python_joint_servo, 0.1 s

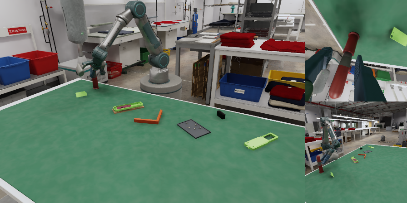R joints 21 22 115 -55 58 126, 417 -330 116, -24 -65 -72, 94 -34 0, 62. Torso joints 14. Base. Camera 1442 803 588, -77 -47 -43, -52 86 -2
arm.servo_j([0.361, 0.384, 2.002, -0.958, 1.013, 2.199])
arm.gripper.move(0.062)
torso.move(0.014)
base.move(0.000, 0.000, 0.000)

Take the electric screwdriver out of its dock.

arm.servo_j([0.420, 0.381, 2.008, -0.991, 0.976, 2.177])
